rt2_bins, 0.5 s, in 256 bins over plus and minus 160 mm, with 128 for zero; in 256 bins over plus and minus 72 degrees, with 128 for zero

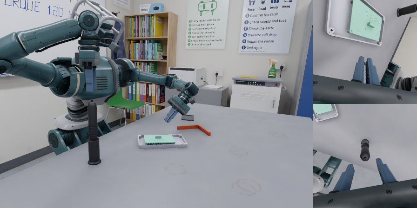R 329 -328 279, 0 0 -100, 58 -81 -1, 52. L 430 78 78, -34 -62 -70, -67 -36 65, 6. Base. Camera 856 -839 379, -46 86 -22, 88 48 2

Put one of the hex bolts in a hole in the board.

0 128 128 128 128 128 128 135 130 36 130 87 75 88 247 128 128 128
